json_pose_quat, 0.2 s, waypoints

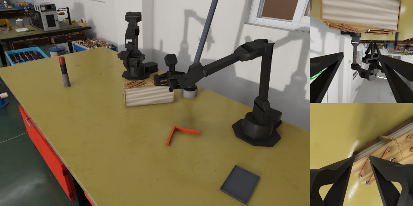R 298 -195 176, 1 1 -100, -53 85 1, 30. L 298 50 221, -30 -91 -28, 95 -31 0, 66. Camera 1002 781 664, -58 -64 -50, -74 67 1
{"right": {"position": [0.298, -0.195, 0.176], "rotation": [0.007, -0.274, 0.962, 0.006], "gripper": 0.030}, "left": {"position": [0.298, 0.050, 0.221], "rotation": [0.352, 0.648, 0.471, -0.484], "gripper": 0.066}}

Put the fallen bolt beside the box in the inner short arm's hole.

{"right": {"position": [0.283, -0.208, 0.171], "rotation": [0.007, -0.378, 0.926, 0.004]}}
